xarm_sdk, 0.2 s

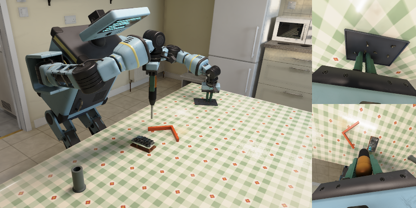R 493 -20 1036, 0 0 -100, 50 -87 0, 34. L 509 589 777, -13 22 -97, -87 -50 0, 9. Base. Camera 1109 -866 1429, -52 74 -41, 81 59 3
right.set_servo_cartesian([492.8, -20.1, 1036.0, 180.0, 0.2, 29.8])
right.set_gripper_position(264)
left.set_servo_cartesian([509.1, 589.0, 777.1, -180.0, 14.7, -60.0])
left.set_gripper_position(71)
base.move(0.0, 0.0, 0.0)

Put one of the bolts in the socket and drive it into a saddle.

right.set_servo_cartesian([492.5, -20.1, 1037.2, 180.0, 0.2, 29.8])
right.set_gripper_position(0)
left.set_servo_cartesian([509.0, 589.1, 777.1, -179.9, 14.7, -59.9])
left.set_gripper_position(74)
base.move(0.0, -0.2, 0.0)
